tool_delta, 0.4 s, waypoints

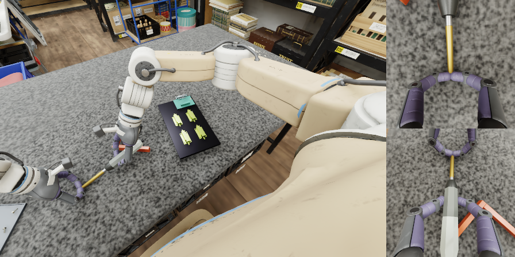R -233 465 240, -41 85 -32, -60 1 80, 20, tips 0 -18 145, 0 18 145. L -341 512 161, 24 95 18, 61 0 -80, 0, tips 0 7 129, 0 -6 130. Base. Head -37 52. Camera 511, 0 79 61, 100 0 0

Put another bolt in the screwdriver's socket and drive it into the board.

R506500503500500499485t500532482i500455469 L501500502500500501500t500496498i500511493 B500500500
